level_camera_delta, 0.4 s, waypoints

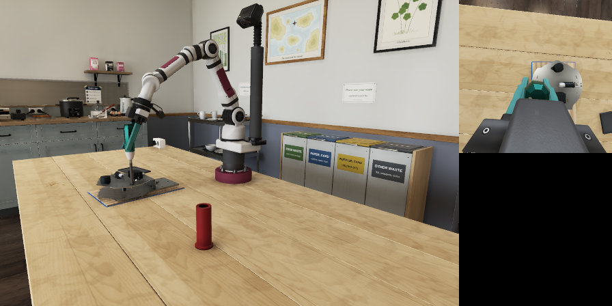R -361 175 1013, -32 91 -25, -60 0 80, 31. Camera 377, 0 19 98, 100 -1 0

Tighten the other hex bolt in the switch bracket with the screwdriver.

R500499498500500500469
